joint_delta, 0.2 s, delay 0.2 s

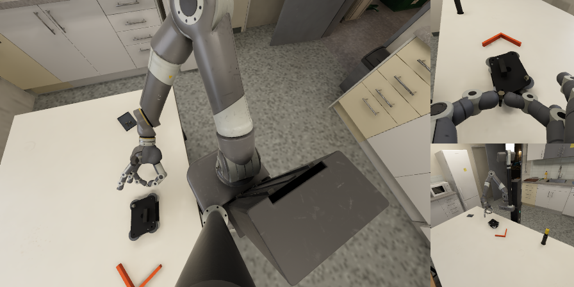R joints 14 37 52 134 22 56 -63, 187 343 134, -68 50 -54, 59 80 0, 7, tips 0 -17 158, 30 95 176, 0 12 160, -30 94 176. Torso joints 673. Base. Head -30 68. Camera -12 128 757, 32 -19 -93, -50 -87 0

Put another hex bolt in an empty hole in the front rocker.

R514605517565600402429493t500505498i500500500m500492496r500501500 B500500500
